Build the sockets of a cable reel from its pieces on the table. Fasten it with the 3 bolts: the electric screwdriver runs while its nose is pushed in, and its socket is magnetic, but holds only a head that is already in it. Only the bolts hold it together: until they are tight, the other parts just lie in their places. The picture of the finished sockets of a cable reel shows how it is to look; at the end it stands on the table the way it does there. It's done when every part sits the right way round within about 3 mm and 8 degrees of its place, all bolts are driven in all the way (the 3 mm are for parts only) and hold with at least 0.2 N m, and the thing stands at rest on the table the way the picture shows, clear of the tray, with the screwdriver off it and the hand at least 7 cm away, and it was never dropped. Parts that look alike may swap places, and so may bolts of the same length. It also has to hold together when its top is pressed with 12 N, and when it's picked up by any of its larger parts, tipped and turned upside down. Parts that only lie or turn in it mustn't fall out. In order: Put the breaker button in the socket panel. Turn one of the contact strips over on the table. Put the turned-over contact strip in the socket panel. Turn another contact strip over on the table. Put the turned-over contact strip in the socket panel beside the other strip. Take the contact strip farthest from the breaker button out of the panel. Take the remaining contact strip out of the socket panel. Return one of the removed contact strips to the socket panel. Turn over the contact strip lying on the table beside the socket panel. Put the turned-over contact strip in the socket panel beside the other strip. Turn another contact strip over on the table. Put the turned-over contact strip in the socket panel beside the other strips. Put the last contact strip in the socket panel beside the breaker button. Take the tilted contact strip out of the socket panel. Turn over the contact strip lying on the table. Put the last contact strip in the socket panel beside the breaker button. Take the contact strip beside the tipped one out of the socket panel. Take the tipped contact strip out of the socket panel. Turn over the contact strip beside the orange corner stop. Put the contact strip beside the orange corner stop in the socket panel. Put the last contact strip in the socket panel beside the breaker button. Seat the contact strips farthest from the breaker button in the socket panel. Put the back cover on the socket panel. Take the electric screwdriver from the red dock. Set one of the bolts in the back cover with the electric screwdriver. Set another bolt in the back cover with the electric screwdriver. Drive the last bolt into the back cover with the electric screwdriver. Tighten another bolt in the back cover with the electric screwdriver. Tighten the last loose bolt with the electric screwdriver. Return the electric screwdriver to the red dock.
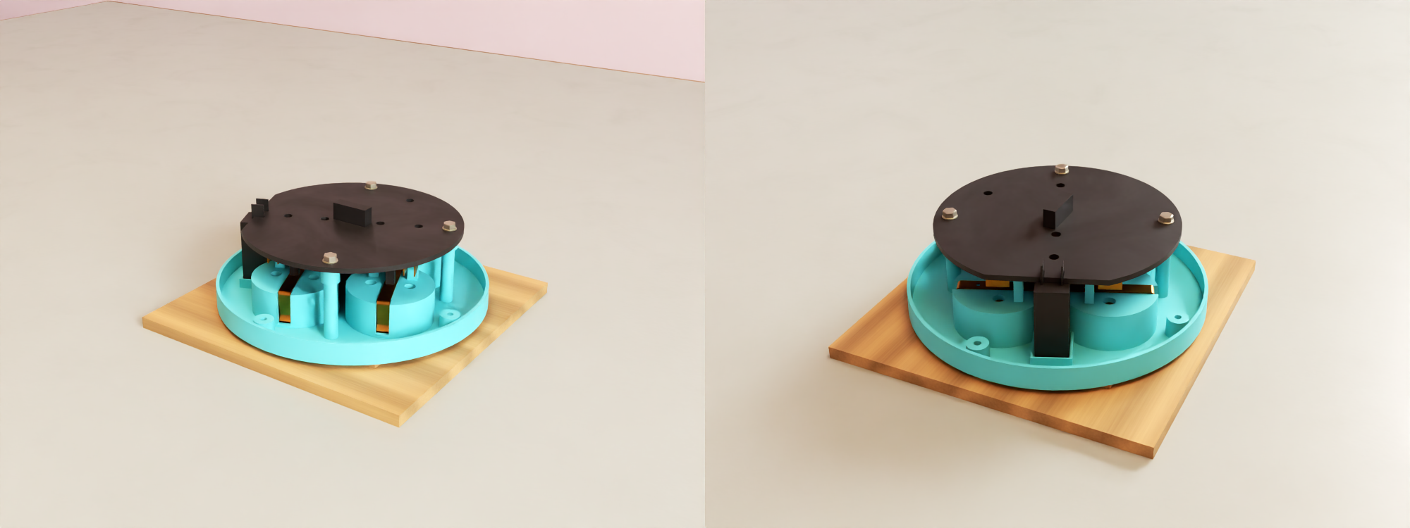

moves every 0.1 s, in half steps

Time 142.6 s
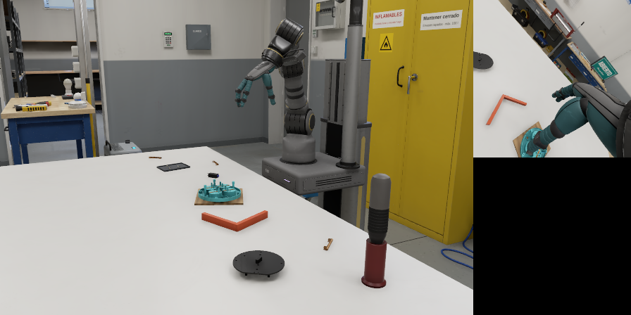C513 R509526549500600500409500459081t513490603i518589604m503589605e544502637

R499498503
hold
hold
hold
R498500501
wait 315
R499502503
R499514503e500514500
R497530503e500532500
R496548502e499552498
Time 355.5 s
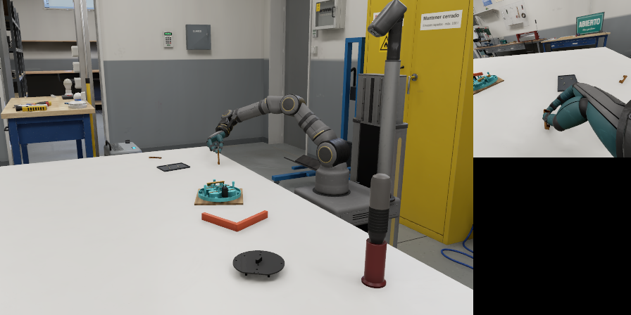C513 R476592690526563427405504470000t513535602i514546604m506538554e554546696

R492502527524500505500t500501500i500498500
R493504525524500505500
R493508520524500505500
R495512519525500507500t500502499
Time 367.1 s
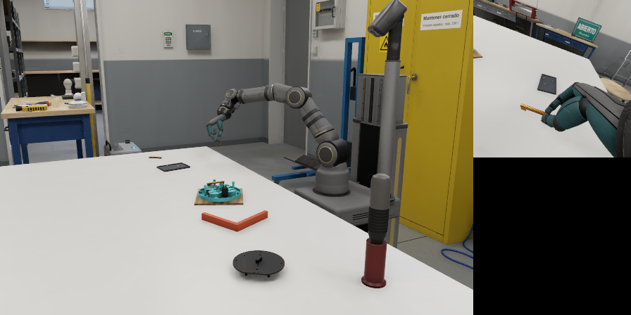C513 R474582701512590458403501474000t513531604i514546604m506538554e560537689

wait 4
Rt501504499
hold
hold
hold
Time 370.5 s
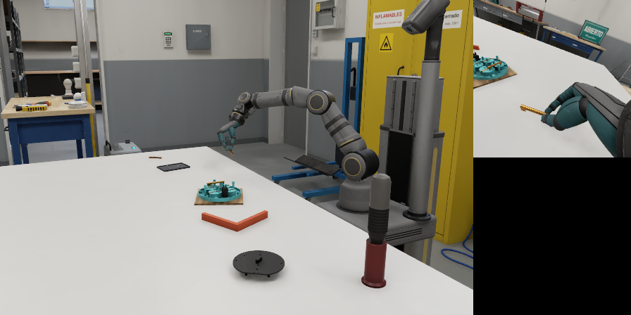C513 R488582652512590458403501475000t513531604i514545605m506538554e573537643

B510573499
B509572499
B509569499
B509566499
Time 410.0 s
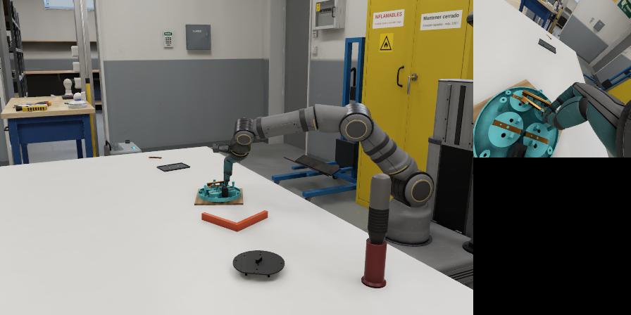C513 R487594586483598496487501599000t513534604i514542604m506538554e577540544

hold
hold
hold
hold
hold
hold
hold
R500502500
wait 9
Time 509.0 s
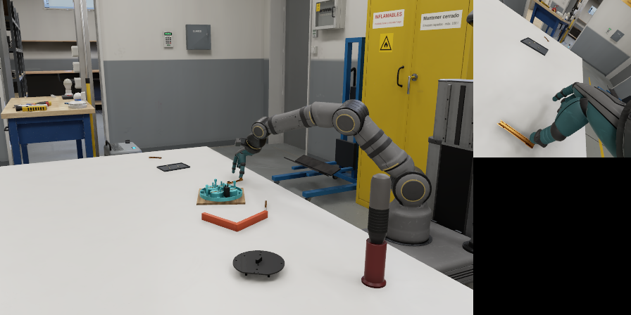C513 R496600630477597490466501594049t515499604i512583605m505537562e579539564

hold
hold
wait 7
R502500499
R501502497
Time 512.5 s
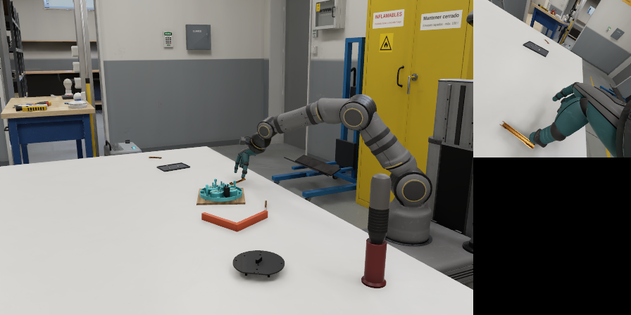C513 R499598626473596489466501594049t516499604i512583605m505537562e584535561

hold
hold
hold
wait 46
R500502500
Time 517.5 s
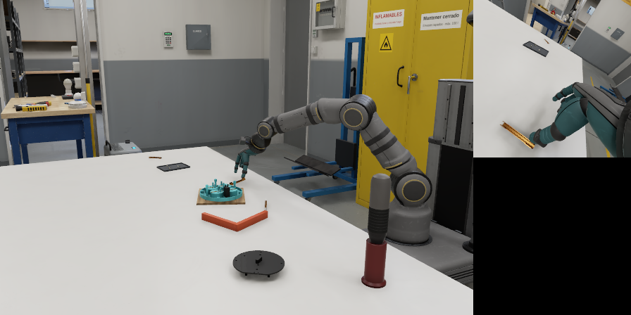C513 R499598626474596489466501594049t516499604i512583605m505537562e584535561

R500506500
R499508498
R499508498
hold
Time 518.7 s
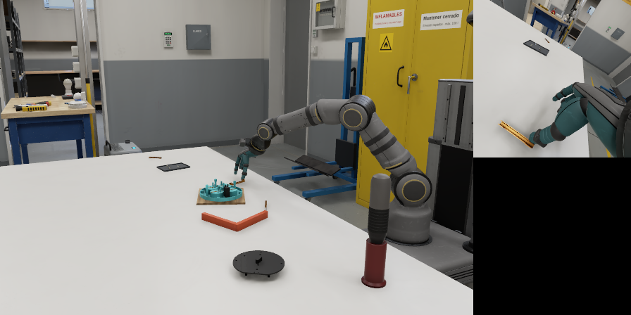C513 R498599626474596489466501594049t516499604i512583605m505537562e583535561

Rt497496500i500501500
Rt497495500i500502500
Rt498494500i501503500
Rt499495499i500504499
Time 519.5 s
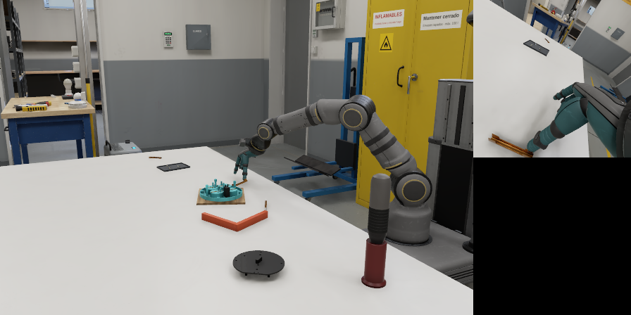C513 R498599626474596489466501594059t513490603i513587605m505537562e583535561

hold
hold
hold
hold
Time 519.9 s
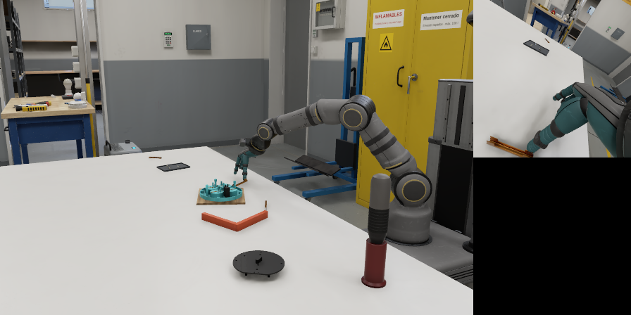C513 R498599626474596489466501594059t513489603i513585605m505537562e583535561

hold
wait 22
Rt501501500
hold
hold
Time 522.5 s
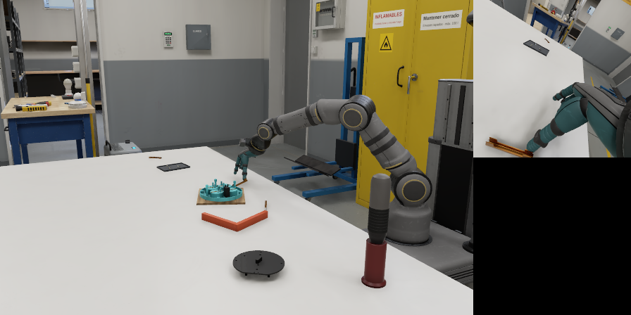C513 R498599626474596489466501594059t513490603i513585605m505537562e583535561

Rt500500499
hold
hold
Rt500498499
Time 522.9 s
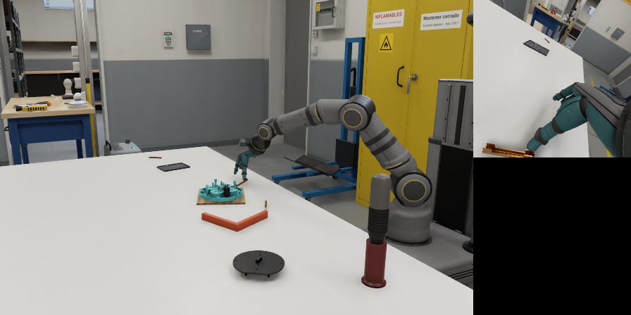C513 R498599626474596489466501594059t513490602i513585605m505537562e583535561

Rt499496498
hold
hold
hold
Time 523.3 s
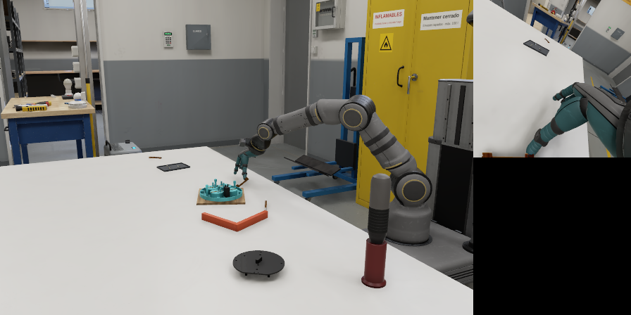C513 R498599626474596489466501594063t512486600i513586605m505537562e583535561

hold
hold
hold
hold
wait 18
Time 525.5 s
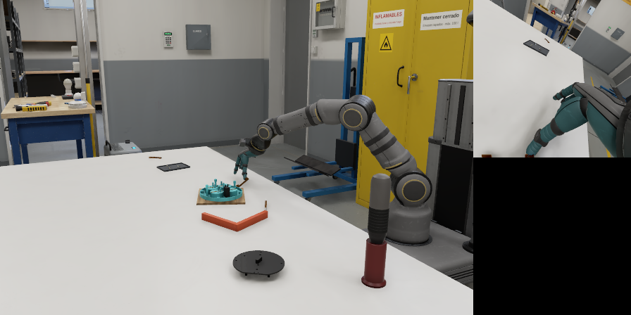C513 R498599626474596489466501594064t512486600i513587604m505537562e583535561

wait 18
Rt501500500
hold
hold
hold
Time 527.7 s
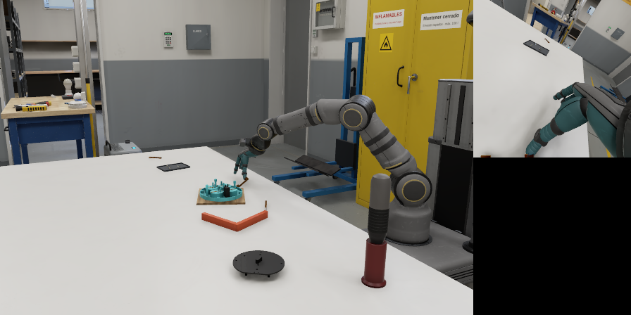C513 R498599626474596489466501594064t513486600i513588604m505537562e583535561

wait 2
R499498498
R500486500t499500500
R500470500
R499458503
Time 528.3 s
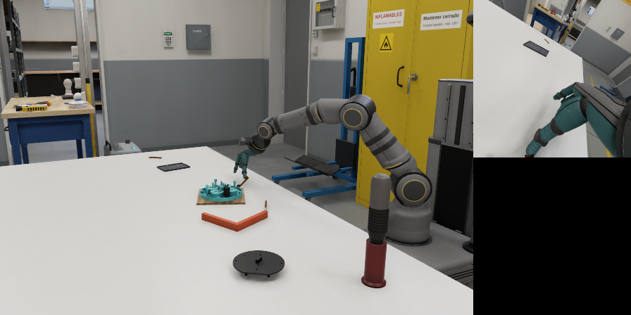C513 R498597626473596489466501594064t512486600i513588604m505537562e584535561

R499452498
R503448490
R507448475501498502500
R516458450502494504500
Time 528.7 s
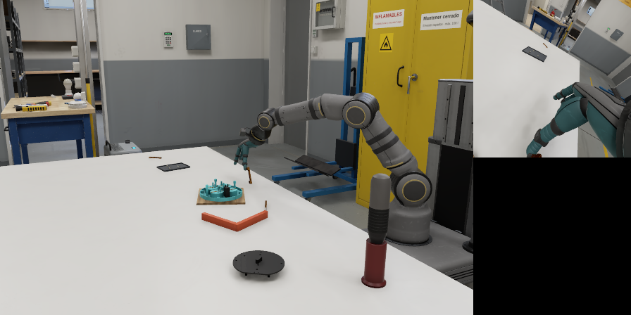C513 R499589624473596489466501594064t512486600i513588604m505537562e586533560

R523472428502492504500
R529482413500490504500
R531488406500490504500
R533490407500490506500
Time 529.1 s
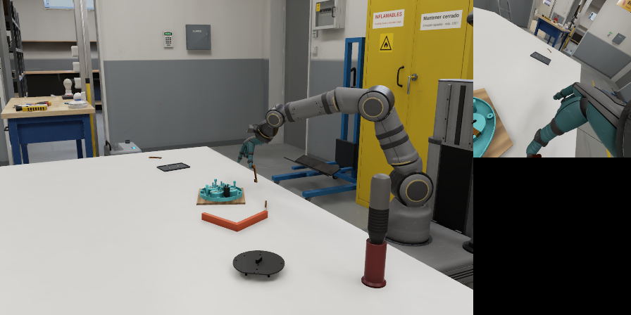C513 R503585611471595488461499592064t512486600i513588604m505537562e596527554

R533492407502490506500
R528492409502488506500
R521494409502488506500
R511492409500488506500
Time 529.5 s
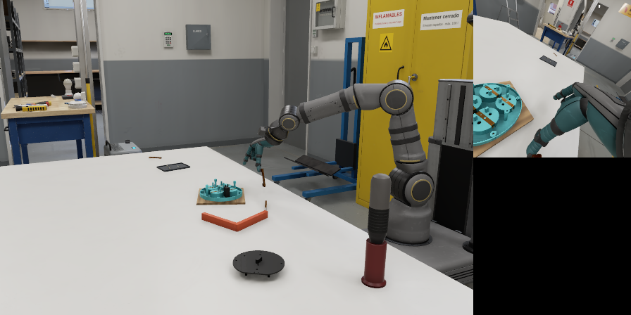C513 R508584596468594488455496589064t512486600i513588604m505537562e609523552

R501490407500488506500
R489492403500486506500
R478496403503486507500
R472498404503486507500
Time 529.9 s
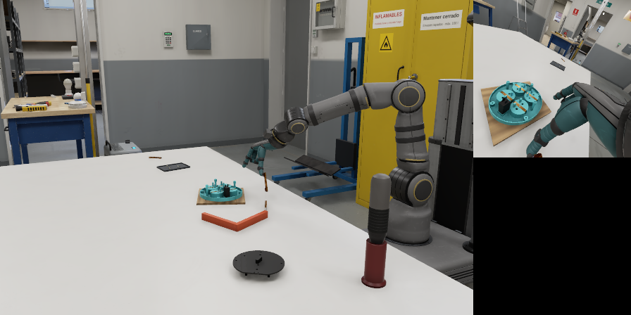C513 R507582580465593486449493586064t512486600i513588604m505537562e614522553

R468498405501486508500t501500500
R465502408501486508500
R463506414501486508500t500502502
R457514427502488506500t500503503
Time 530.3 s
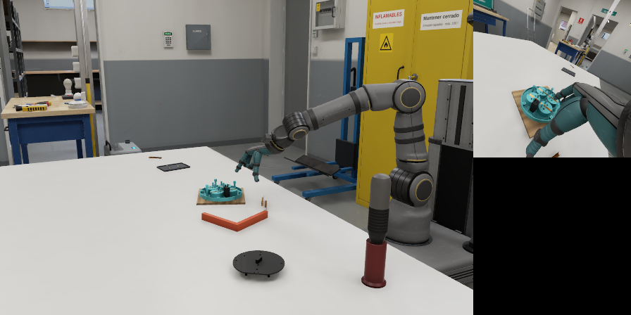C513 R502583565462591485443490581063t513486601i513588604m505537562e612522550

R453520443502490506500
R449528458502492506500
R449534471500492504500
R450534477500492504500
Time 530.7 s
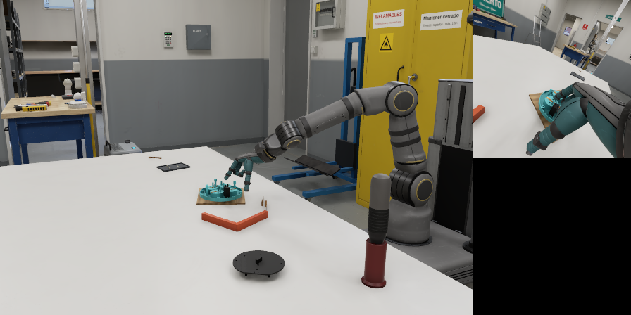C513 R494587556460590484439487578061t513489603i513588604m505537562e605524546

R453532480500492504500
R461526483
R469518487502496504500
R480510493
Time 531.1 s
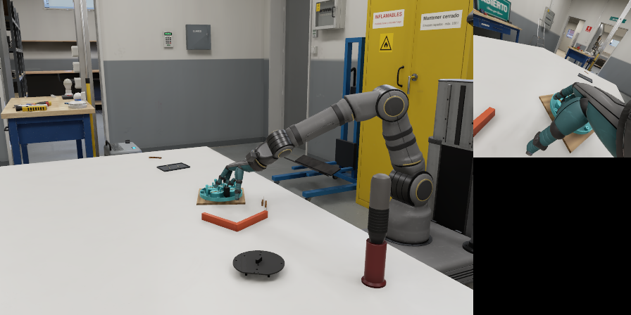C513 R487591553459589482436486576061t513489603i513588604m505537562e598527543

hold
hold
hold
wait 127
R500498500
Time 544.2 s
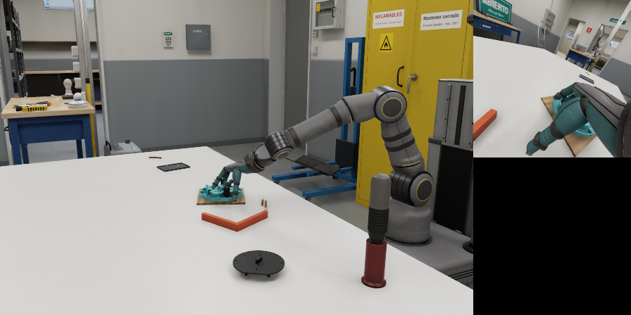C513 R486592553458589482436485576061t513489603i513588604m505537562e597527543

R503482501502498499500
R508468503505494496500t500503501i500497501
R523462514516484487500t500508501i500492501
R540470525526474479500t500512501i500488501
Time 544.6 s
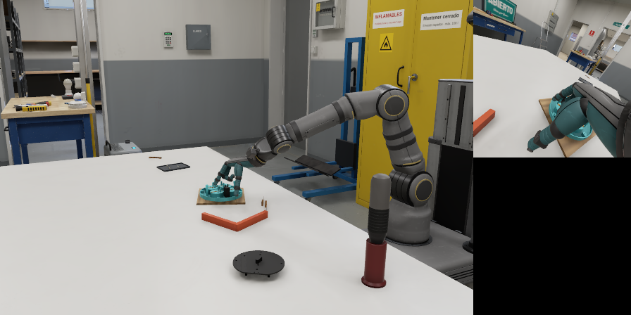C513 R488587554463592485432484571052t513494604i513581606m505537562e599526544

R555482534536466472500t500512501i500490500
R561492540541460468500t500512500
R564500541544458465500t500512500i500494499
R566502540544458465500t500511500i500491500
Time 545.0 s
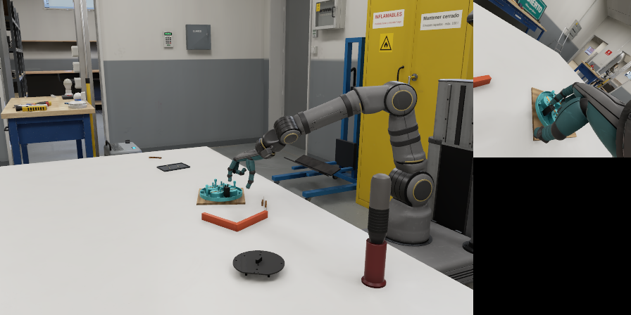C513 R499586561481598501415483550032t513509605i513571606m505537562e606524548

R566502540544458465500t500510500i500489500
R565502543544458465500t500509500i500488500
R566508545544458465500t500509500i500488500
R563516539544458465500t500509500i500493500
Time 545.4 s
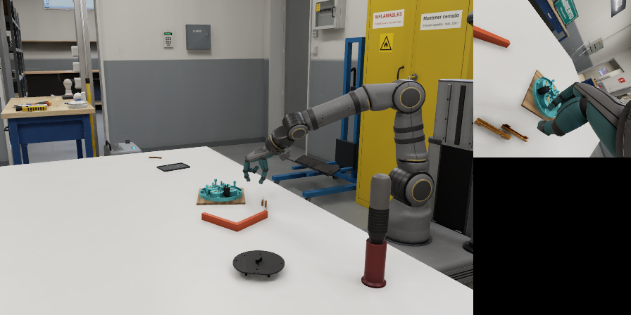C513 R510587569497597524403491524014t513520605i513556606m505537562e613522551

R551534531537464470500t500504500i500496500
R534548521531472475500t500501499i500497499
R515550511521482483500t500505498i501493498m500500499
R504542505513488490500t500502500i500499500m499500500
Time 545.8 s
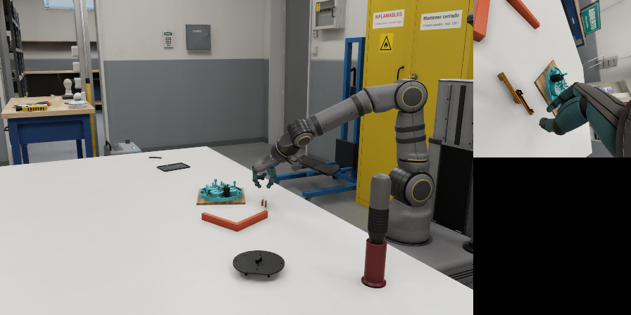C513 R516594573505591541400501508006t513525604i513551605m505537562e614522551

R500526500i500502500
Rm500500501
hold
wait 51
Rt500501500i500501501
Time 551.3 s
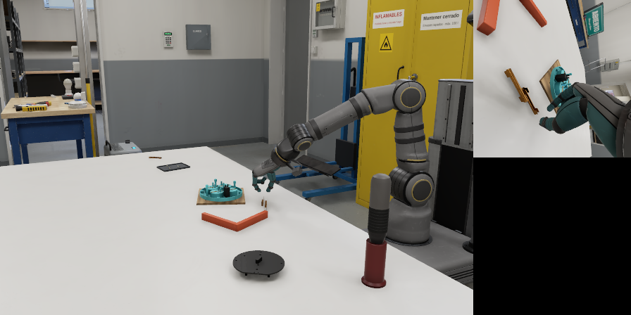C513 R516596573505591542400502506008t513525605i513554605m505537563e613522551

R498502501491500499500t500502499i500501500
R496506500481502501500t500506499i500496499m500500498
R494508500468502502500t500508498i500494498m500500497
R494510500462502502500
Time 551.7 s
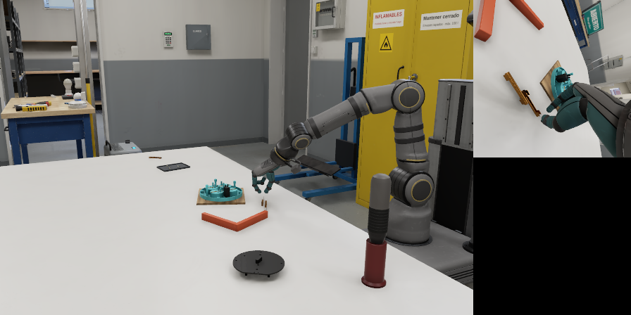C513 R515597572505595531400503507000t513532603i513550604m505537560e613522551

R494514502462502502500m500500497
R496518502468502502500m500500497
R496520500479502502500i500499500
R497520499m500500497
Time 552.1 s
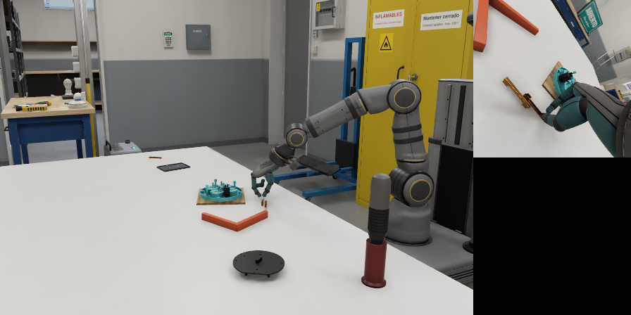C513 R515600572504599515400503508000t513534602i514548604m505537557e611523552

Ri500499500
R500510500498500501500t500492502i500503501m500500505
Rt500491503
Rt500490503i499503502
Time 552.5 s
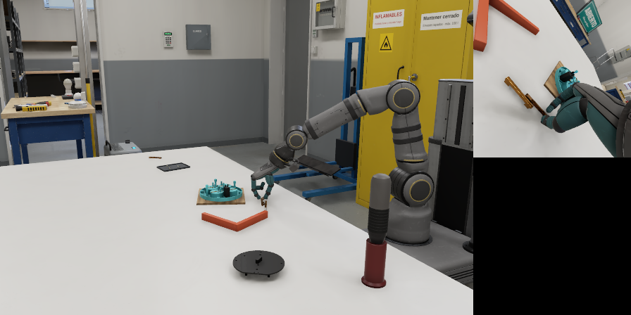C513 R515602572504599514400503508004t513527604i514550604m505537561e610523552

Rt500496501i499502501
Rt501500500m500500501
Rt500502500
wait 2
Rt500504499i500497500
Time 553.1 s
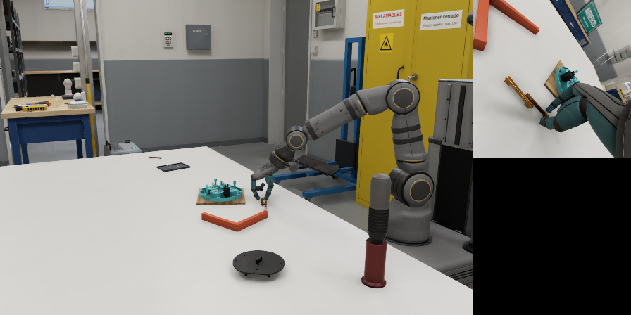C513 R515602572503599514400502508005t513527605i513552605m505537562e610523552

Rt501506498i501496499m500500499
Rt501508498i501493498m500500497
Rt501507498
R500500500t500505499m500500497
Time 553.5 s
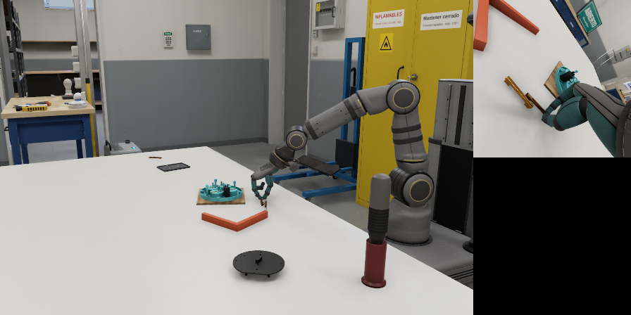C513 R515602572503599514400502508000t513533603i514546604m506537560e610523552

Rm500500497
hold
Rm500500497
hold
Rm500500498
hold
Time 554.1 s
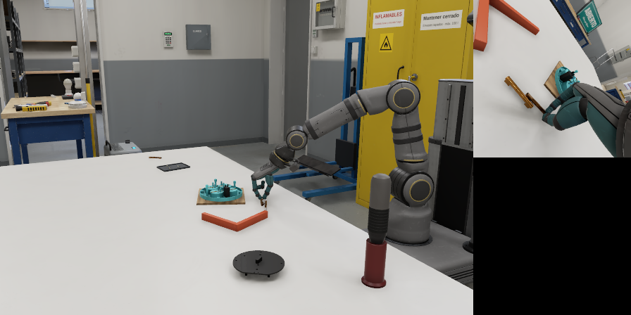C513 R515602572503599514400502508000t513533604i514546604m506537555e610523552

Rt501504499
hold
Rm500501499
Ri501497499
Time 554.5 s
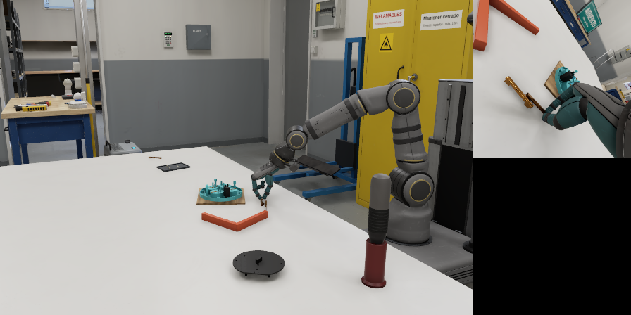C513 R515602572503599514400502508000t513534604i514546604m506538554e610523552

hold
R500502506
R502500521i500497499
R503500533
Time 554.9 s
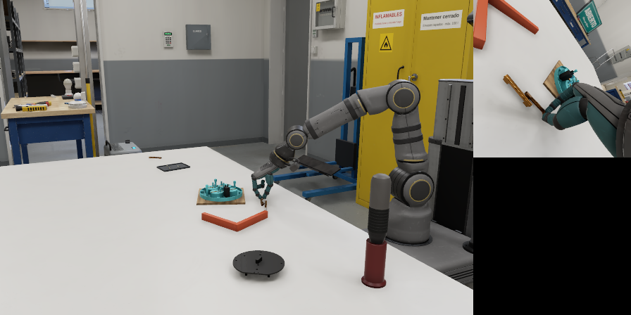C513 R515602573503599514400502507000t513534603i514546604m506538554e610523552

R503502544
R501504545
R499504541t500502499
R500500500
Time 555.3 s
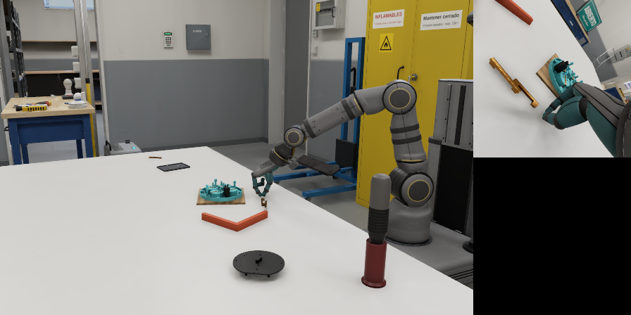C513 R515602580504599514400503508000t514535603i514545604m506538554e609523553

hold
hold
hold
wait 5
R499500503
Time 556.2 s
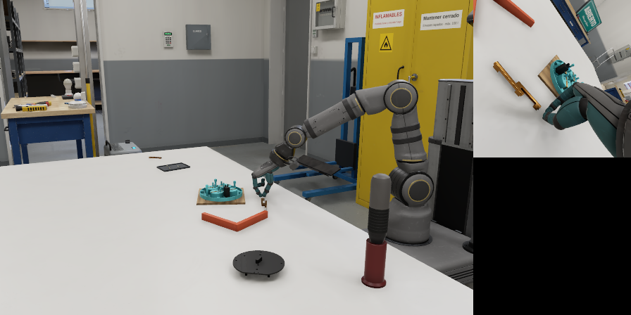C513 R516602578503599514400502508000t513535603i514545604m506538554e610523553

R500498517
R501498530499500498500
R502498527
hold
